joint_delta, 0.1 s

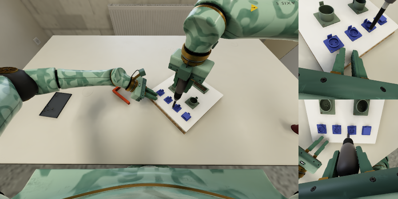R joints 113 36 -95 119 -114 105 -94, 421 -117 203, 0 0 -100, -58 -82 0, 34. L joints 84 29 -104 90 -60 34 -78, 481 -29 47, -8 -81 -58, -100 10 0, 15. Torso joints 253. Base. Head 0 58. Camera 171 0 513, 53 0 -85, 0 -100 0

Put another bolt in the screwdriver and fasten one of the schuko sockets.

R499499500504496498505466 L500498497497498500501500 B500500500
